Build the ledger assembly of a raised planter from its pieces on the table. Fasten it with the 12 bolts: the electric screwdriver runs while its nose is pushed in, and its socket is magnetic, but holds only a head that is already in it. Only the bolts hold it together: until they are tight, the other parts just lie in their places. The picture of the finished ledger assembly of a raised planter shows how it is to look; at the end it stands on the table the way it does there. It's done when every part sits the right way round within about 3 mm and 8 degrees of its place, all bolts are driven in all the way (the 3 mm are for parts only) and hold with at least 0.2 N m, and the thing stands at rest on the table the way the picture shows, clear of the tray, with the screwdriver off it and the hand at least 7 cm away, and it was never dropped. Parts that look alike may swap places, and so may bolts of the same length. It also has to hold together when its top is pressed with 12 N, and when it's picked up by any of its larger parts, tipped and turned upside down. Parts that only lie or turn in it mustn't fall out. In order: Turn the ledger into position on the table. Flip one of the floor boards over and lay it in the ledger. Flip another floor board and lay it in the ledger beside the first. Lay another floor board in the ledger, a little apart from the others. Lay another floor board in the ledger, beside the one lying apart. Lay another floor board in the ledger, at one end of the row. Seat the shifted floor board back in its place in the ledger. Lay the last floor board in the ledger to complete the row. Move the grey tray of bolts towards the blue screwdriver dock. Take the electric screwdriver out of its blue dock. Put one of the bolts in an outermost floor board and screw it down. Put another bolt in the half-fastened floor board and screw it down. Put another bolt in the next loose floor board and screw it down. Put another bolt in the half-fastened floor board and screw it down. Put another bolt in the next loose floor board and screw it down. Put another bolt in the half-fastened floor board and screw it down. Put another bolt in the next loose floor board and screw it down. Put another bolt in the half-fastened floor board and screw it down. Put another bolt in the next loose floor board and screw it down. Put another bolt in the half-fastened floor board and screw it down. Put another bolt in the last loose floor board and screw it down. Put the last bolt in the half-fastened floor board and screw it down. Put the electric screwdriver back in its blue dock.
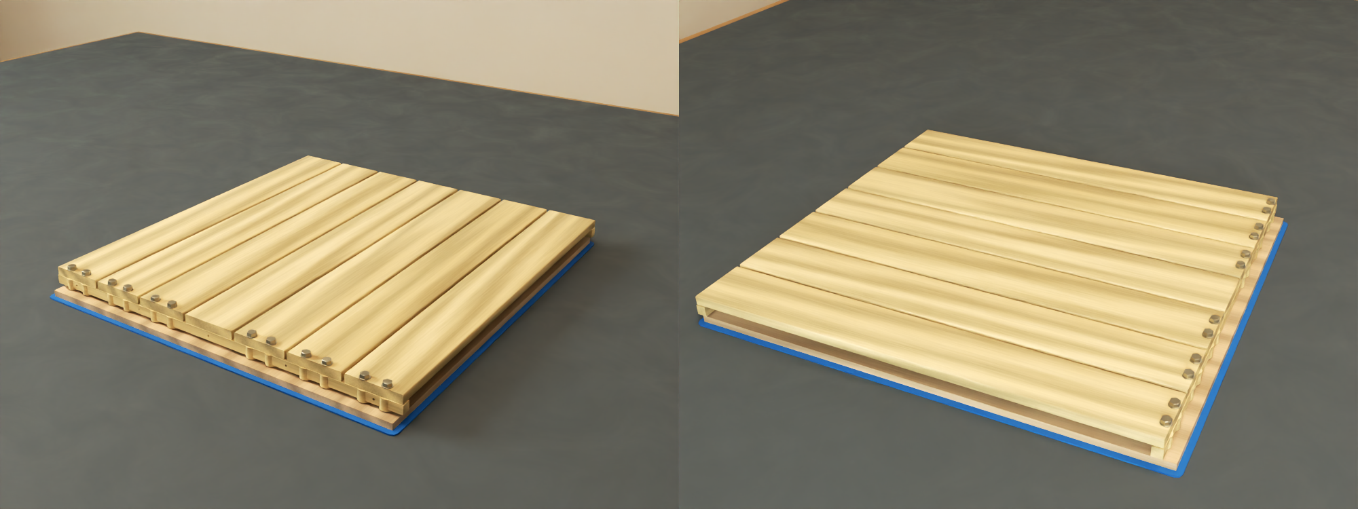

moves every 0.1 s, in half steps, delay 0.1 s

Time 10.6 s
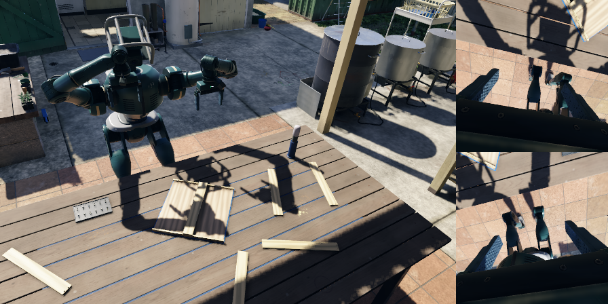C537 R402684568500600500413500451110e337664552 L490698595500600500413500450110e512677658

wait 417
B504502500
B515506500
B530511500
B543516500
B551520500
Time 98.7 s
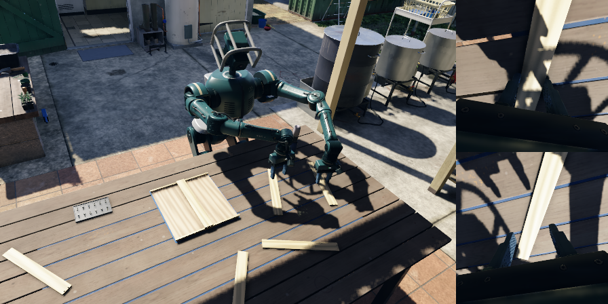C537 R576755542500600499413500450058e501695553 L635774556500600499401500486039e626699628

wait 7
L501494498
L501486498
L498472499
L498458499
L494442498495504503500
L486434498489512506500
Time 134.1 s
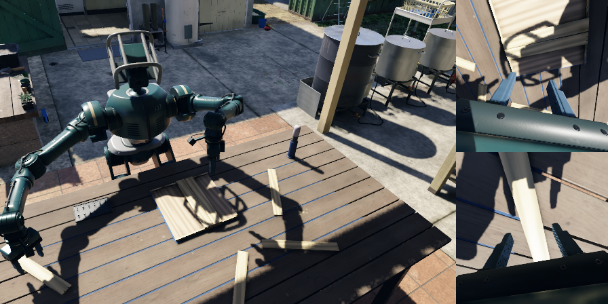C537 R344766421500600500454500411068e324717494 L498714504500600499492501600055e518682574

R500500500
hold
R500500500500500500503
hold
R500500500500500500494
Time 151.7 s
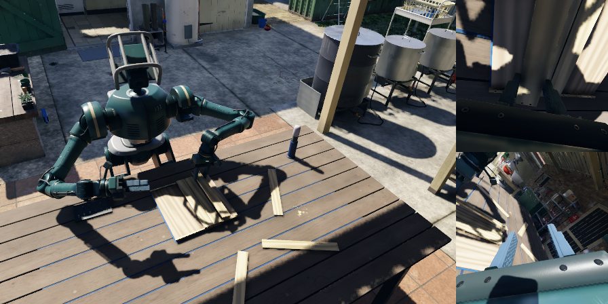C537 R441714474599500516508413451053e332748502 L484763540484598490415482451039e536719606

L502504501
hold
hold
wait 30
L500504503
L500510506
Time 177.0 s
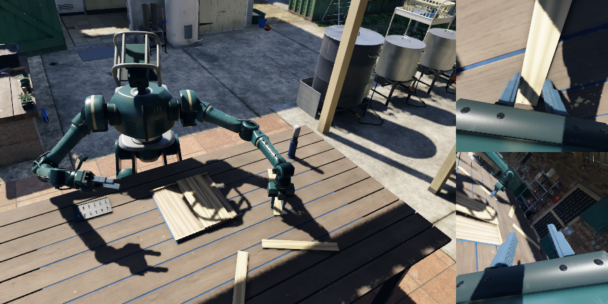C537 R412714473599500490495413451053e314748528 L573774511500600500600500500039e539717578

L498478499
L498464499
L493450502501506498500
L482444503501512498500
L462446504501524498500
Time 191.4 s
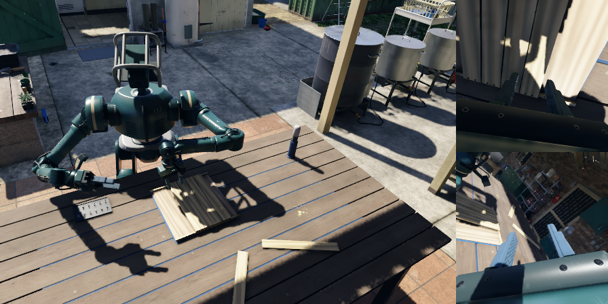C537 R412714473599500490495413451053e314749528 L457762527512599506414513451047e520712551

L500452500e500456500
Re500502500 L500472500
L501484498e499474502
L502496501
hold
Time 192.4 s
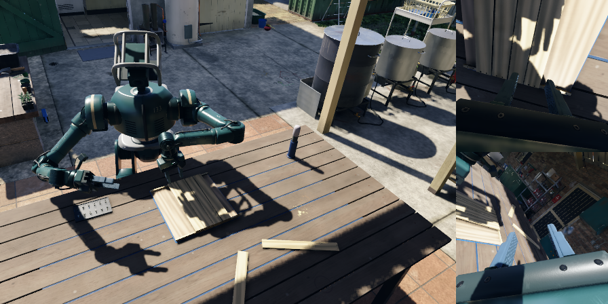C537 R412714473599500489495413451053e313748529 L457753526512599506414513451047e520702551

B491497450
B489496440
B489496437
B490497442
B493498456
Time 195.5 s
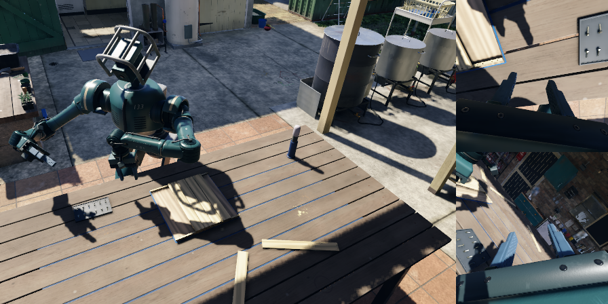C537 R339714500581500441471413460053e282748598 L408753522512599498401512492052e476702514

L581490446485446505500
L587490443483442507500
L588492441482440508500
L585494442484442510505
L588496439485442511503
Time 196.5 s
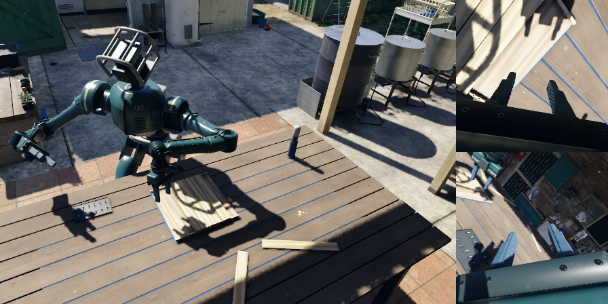C537 R339714500581500441471413460053e282748598 L451749492506598481455486412055e514704538

L585506442487442518505
L587508440487442518500e525502538
L588510441487442518500
L587510443487444521500
L588514441487444521503
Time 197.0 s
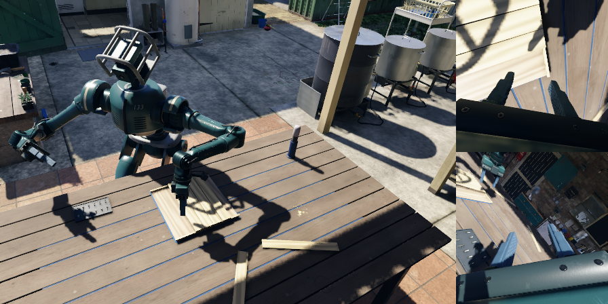C537 R339714500581500441471413460053e282748598 L476751475503596471514471405061e522707550

L585514442489446522500
L585514442489446522500
L585516442489446525500
L584516443489446525500
L584520443490446526500
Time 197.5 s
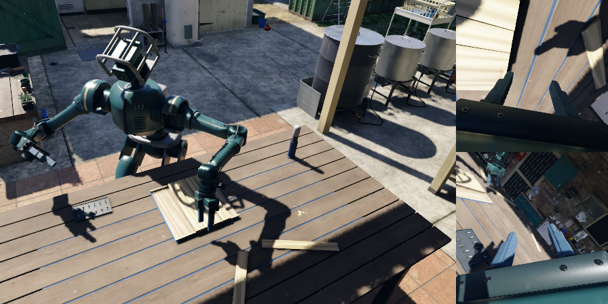C537 R339714500581500441471413460053e282748598 L497755462499593464559471425064e523708552

L581522443490446526505
L580524442491448529500
L582524442491448529497e479504466
L574524448492454527500
L563522454493460523500
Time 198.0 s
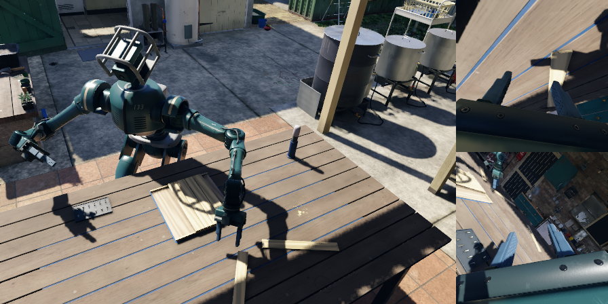C537 R339714500581500441471413460053e282747598 L521761446496589455594488468066e519710544

L548520463494470519500
L531512474497480513500
L515506486498490506500
L505502494499496502500
hold
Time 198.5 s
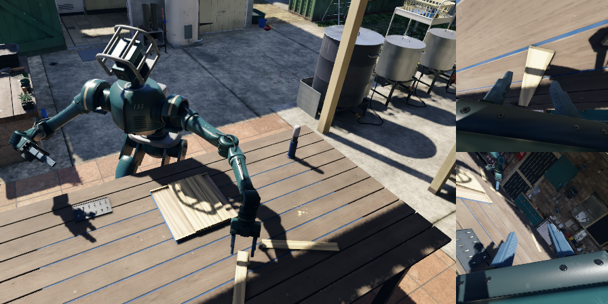C537 R339714500581500441471413460053e282747598 L531765439494587451599500488066e514712538

L498500499
hold
hold
hold
hold
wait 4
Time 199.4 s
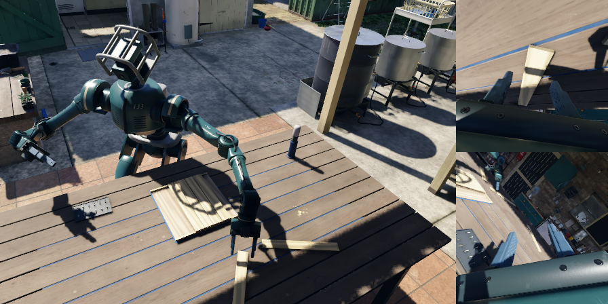C537 R339714500581500441471413460053e282747598 L531765439494587451599500488066e514712538

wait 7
L500504500
L502510501
L503520503
L505528504500498500500
L503528503
L500522503
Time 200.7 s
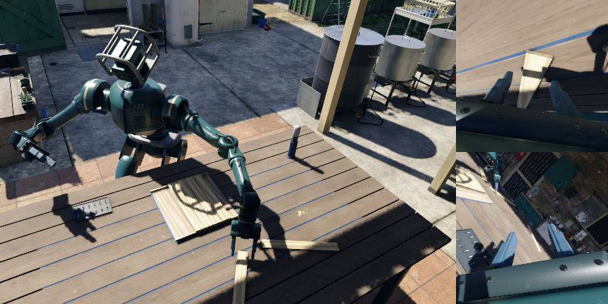C537 R339714500581500441471413460053e282747598 L531768439495587451599500489066e514714538

L502514501
L502506501
hold
hold
L500500500
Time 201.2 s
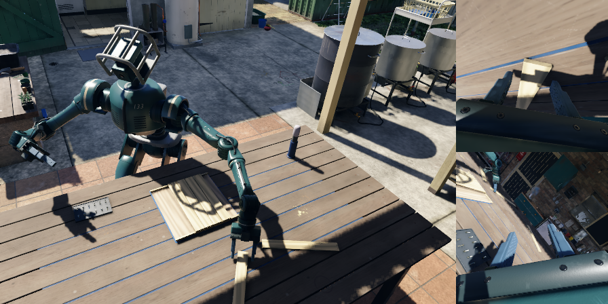C537 R339714500581500441471413460053e282747598 L532772440495587451599500489066e513715538

hold
L500504500
L500508500
L500510500
L500510500
L500510500
L500500500
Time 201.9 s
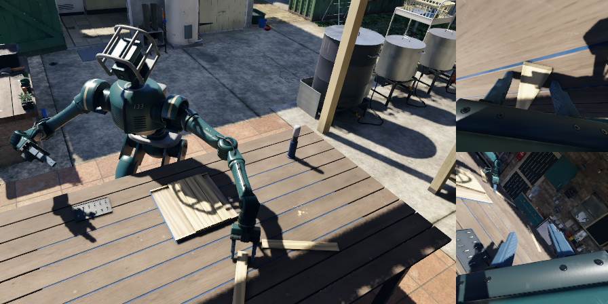C537 R339714500581500441471413460053e282747598 L532773440495587450599500489065e513716538

hold
hold
hold
hold
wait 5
L501500498500500500488
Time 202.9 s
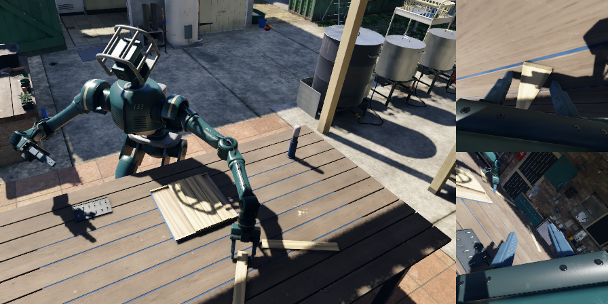C537 R339714500581500441471413460053e282747598 L532773440495587451599500489066e513715538

hold
hold
hold
L500498500498500499487
hold
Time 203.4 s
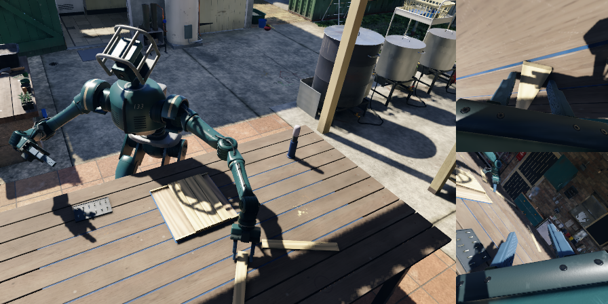C537 R339714500581500441471413460053e282747598 L532773439495587451599500489049e513715538

hold
hold
L500502500502500501488
hold
hold
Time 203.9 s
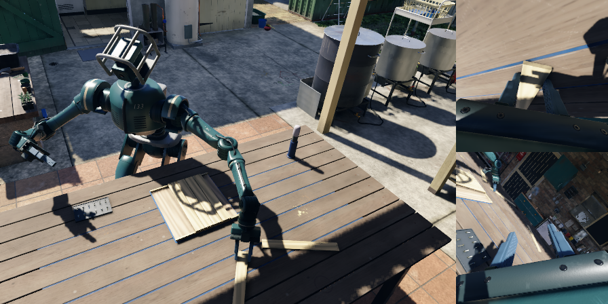C537 R339714500581500441471413460053e282747598 L532773439495587451599500489039e513715538

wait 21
L500500500
L500496500
L500488500
L500478500
L500468500
L500458500
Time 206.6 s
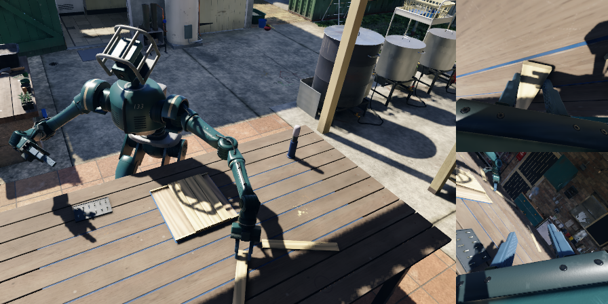C537 R339714500581500441471413460053e282747598 L532771440495587451599500489039e513715538

L498454499
L497456500
L499464502
L500474500
L500484500
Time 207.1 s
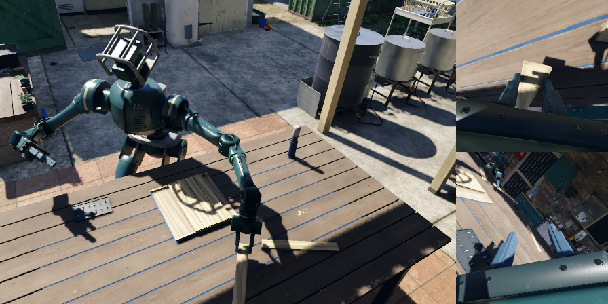C537 R339714500581500441471413460053e282747598 L531760440495587451599500489039e515711539

hold
hold
hold
hold
B500501502
B499503511
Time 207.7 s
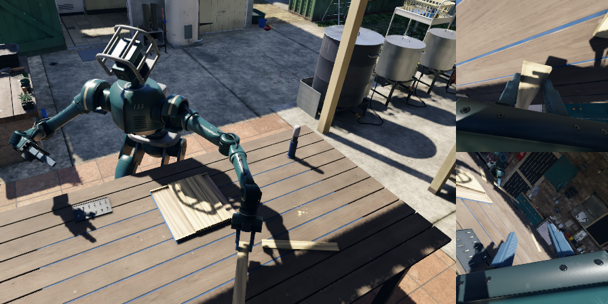C537 R339714500581500441471413460053e282747598 L532758440495587451599500489039e515710539

B498506525
B497510541
L503500500497500500500 B496514554
B495517565
B495519571
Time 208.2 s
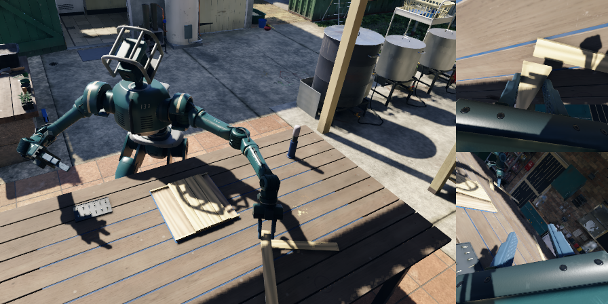C537 R360714493588500452476413456053e289747585 L559758458502587450600499502039e527711552

B494520575
B494520576
B494518572
B495517566
B496514556
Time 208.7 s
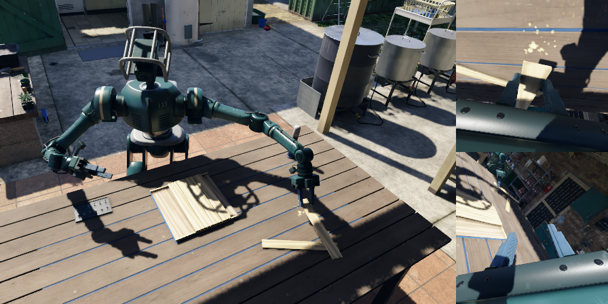C537 R408714487598500479490413452053e316747553 L609758510516586452595500531039e553711595

B497512545
B498508531
B499504515
hold
hold
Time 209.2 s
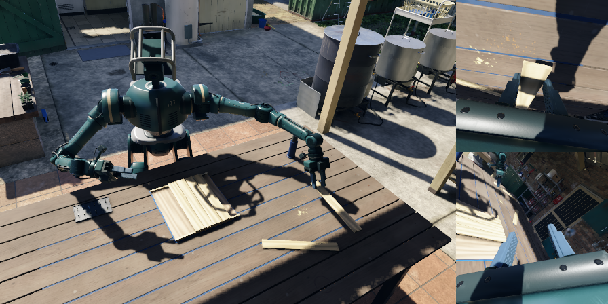C537 R425714488599500489495413451053e327747544 L622758531520586454592500540039e558711609

hold
hold
hold
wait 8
L498498499
R503502503503500505500 L489496498501504498500
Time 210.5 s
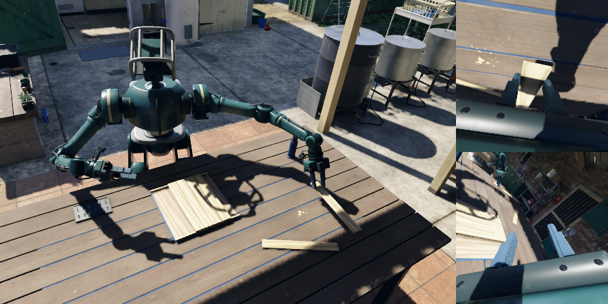C537 R425714488599500489494413451053e326747545 L622758530520587454592500540039e558711609

R506504505511500512504 L476492495504510498500
R512508510519502521500 L455486490508520499500
R517512514526504531500 L438478486511528499500
R520514520531506540500 L422474483513536498500
R522516524539510547500 L409472477515542498500
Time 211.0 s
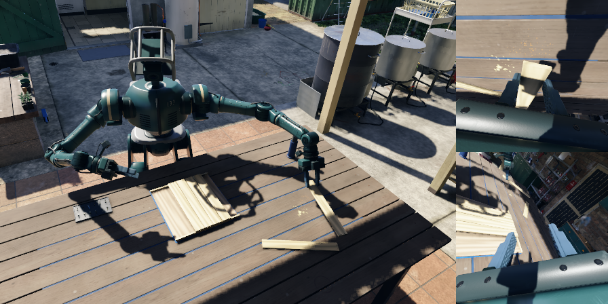C537 R428716491597524489511424436057e324737540 L609754527513590458598496521039e558709612

R522520524540514551500 L403472477515546498500
R520522523538518551500 L401472477514546499500
R519520524538520551503 L398472477513548501500
R519520527536524553500 L398474475511548502500e496486478
R517522526533526553496 L398478475510548504500
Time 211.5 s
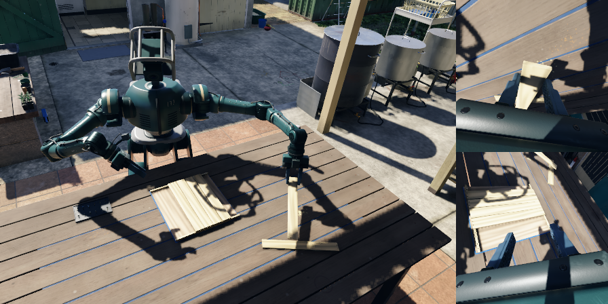C537 R434721497573567491525460412060e332720528 L583747521498594467597494478039e558707609

R517522526529528552497 L398480477509548502500
R516526524526530552500 L398484477507550504500
R516520524524532552500 L398482475506550505500
R515520526521534552500 L398486477505548507500e489492461
R513520525518534553500 L398488477503548508500
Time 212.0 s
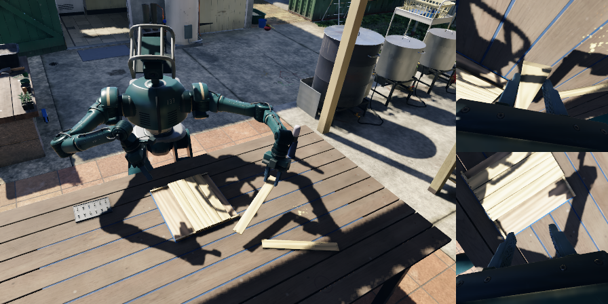C537 R438726503537593494513489401057e348708520 L559743516485596477581499442039e557706602

R512518523513532546500e577452490 L398490477501550508500
R510518519510526538500e562452498 L396492476501550508500e483500453
R507508514506520527500e544454504 L395490475499550510500
R502500510503512518500 L396488476498548511500
R502502504502506510500 L398496477497548513500
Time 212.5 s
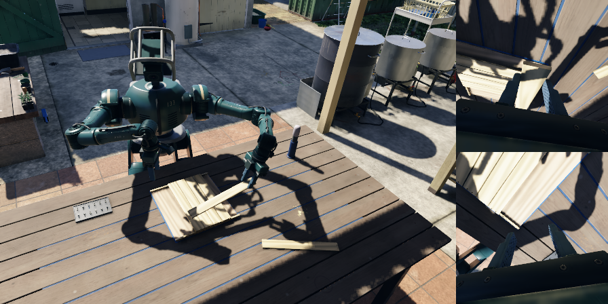C537 R440730508502600499490499401057e367694518 L529740509468594489544505410039e551705588

R502504501 L399500476495548512500
L399500476494548513500
L401500477494546516500
L411502481494540516500e468506454
L424502484494534513500
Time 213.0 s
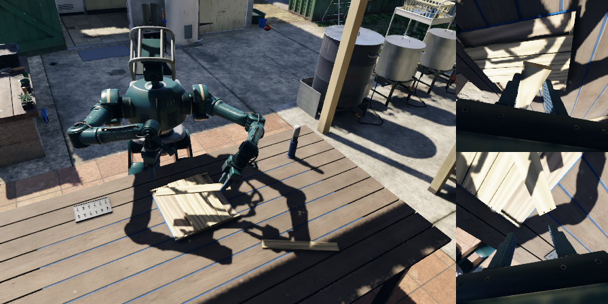C537 R440731508500600500489500401057e368694518 L504740503455589502503503400039e543708575

L447502488494524510500
L464502493496516507500
L483500496
hold
hold
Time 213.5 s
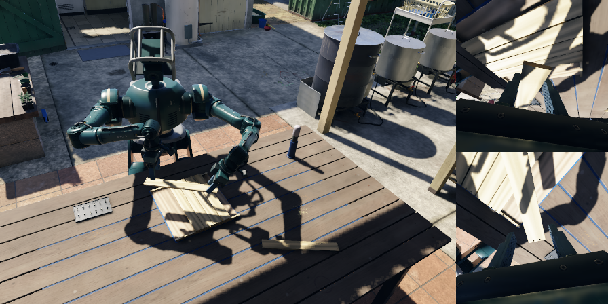C537 R440731508500600500489500401057e368694518 L495740502451587505490500401039e539709570

hold
L500500500
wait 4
R500502500
R501510498
R501520498
R501532498
R503540497e496514499
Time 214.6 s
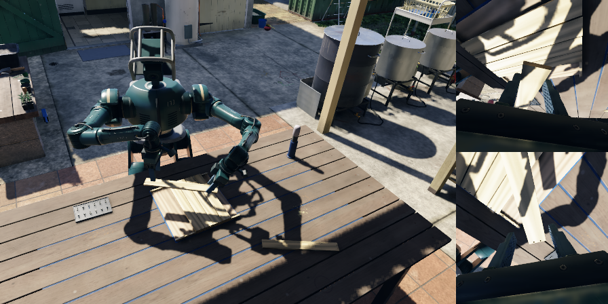C537 R440733508500600500489500401057e368695518 L496740502451587505490500401039e539709570

R503542497
R503536500500498500495
R503526500
R500516500
R500508500
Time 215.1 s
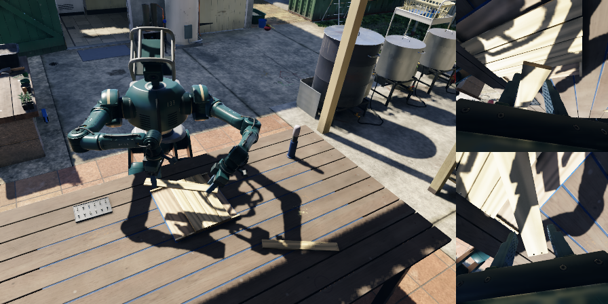C537 R441742508500600500490500401052e367700518 L496740502451587505490500401039e539709570

hold
hold
R500500500500500500486
hold
hold
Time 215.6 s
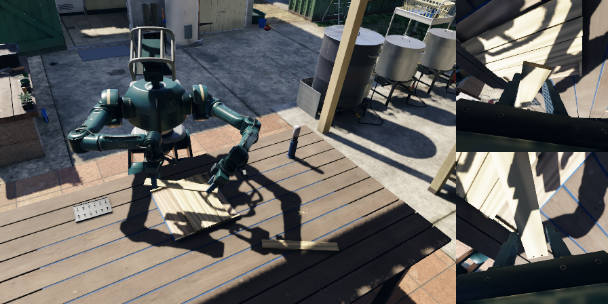C537 R441743508500600500490500401040e367700518 L496740502451587505490500401039e539709570

hold
R500500500500500500490
R500500500500500500490
R500500500500500500490
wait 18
L500500500500502500514
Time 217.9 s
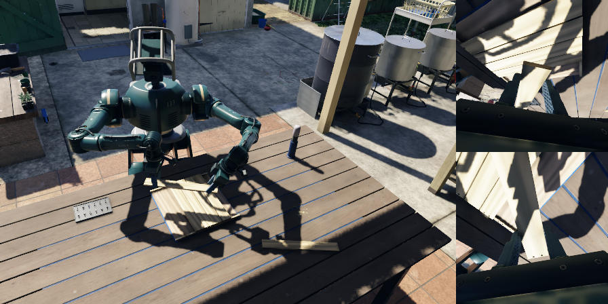C537 R441743508500600500490500401039e367700518 L496740502451587505490500401039e539709570

hold
L500500500500500500511
L500498500
L503494500
L508486499
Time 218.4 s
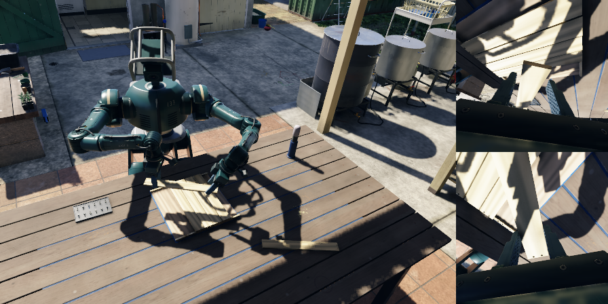C537 R441743508500600500490500401039e367700518 L496740502451587505490500401052e539709570

R502502501500504500500 L514476499
R503506505500512497500 L520466499
R508514509501522496500 L523460498500500500505
R511524515504536495500 L524458497
R517532520505546494500 L520464499
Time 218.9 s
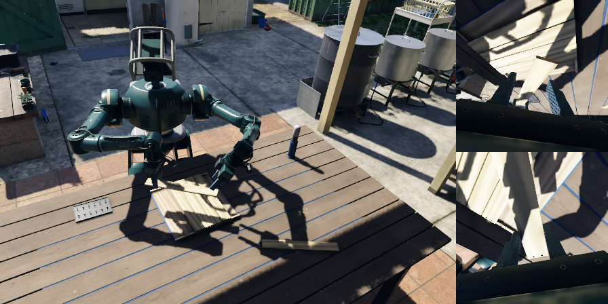C537 R442745509502600500479500402039e367701518 L500732501451587505490500401057e539706570

R520540526507556492500 L514474499500500500497
R520546528508562494500e500524500 L508484499
R520552528510564495500 L504494498e500490500
R520550526510562495500e500528500
R519542521508554494500 Le503488503
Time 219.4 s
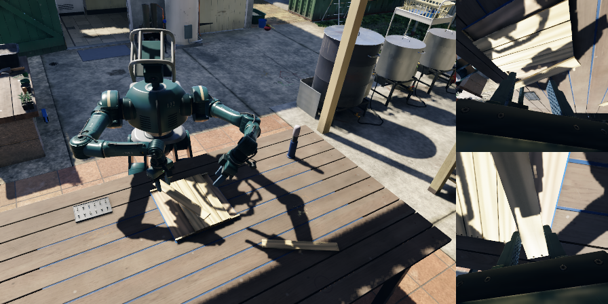C537 R447756515508600505432509427039e367706517 L503727501451587505490500401054e538703569

R514542517507542495500e499532502
R511524512505530497500 L500496500e503492503
R506520511504518498500
R503510503501508498500
hold
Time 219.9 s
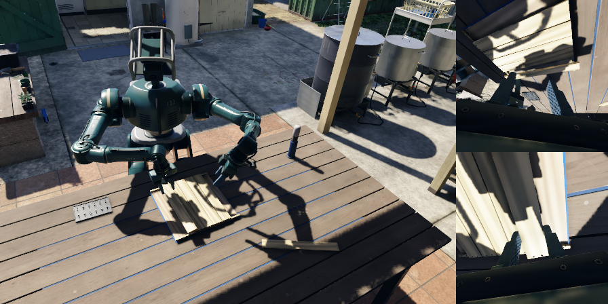C537 R450764519512599507414514450039e368713517 L503728501451587505490500401054e538702569

hold
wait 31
R499500502
R497506503
R495510506
R492516509
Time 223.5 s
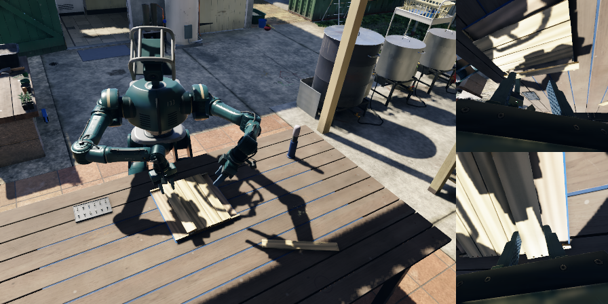C537 R450765519513599507414514450039e367714518 L503727501451587505490500401054e538702569

R492516509
R492514509501500498500
R493508505
hold
hold
